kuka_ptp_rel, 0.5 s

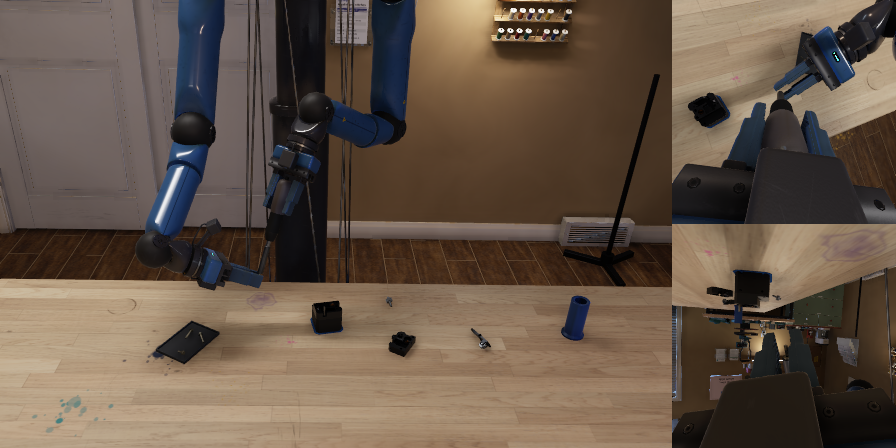R joints 8 19 51 57 -99 47, 464 -83 108, -22 87 -45, -91 -35 -22, 14. L joints -38 -9 127 -1 -82 10, 410 -32 259, 49 -35 -80, -48 -87 9, 38. Torso joints 781. Base. Camera 1616 54 877, -88 3 -48, 2 100 3

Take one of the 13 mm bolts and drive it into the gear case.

R: PTP_REL {A1 2.79, A2 -0.27, A3 6.23, A4 -6.09, A5 -0.86, A6 8.41}
R: GRIP(17.0)
L: PTP_REL {A1 1.99, A2 0.74, A3 2.60, A4 0.49, A5 -5.42, A6 -1.02}
L: GRIP(0.0)
